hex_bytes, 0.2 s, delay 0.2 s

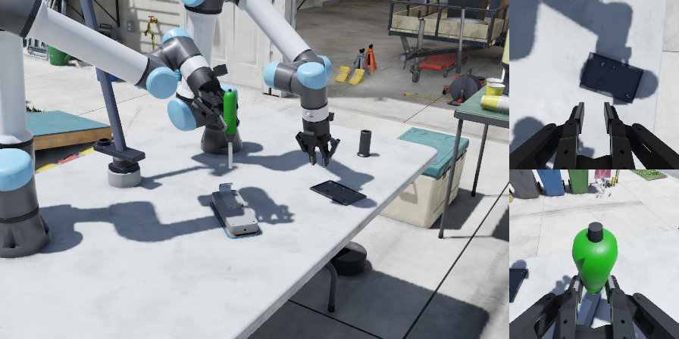R -59 468 1396, 52 60 -60, -75 -1 -66, 31. L 205 637 1565, 16 96 22, 85 -2 -52, 30. Camera 758, 1 40 92, 100 -2 0

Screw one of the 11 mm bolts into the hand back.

7C672B8608488057C9BEF89882399D7CC843902A67
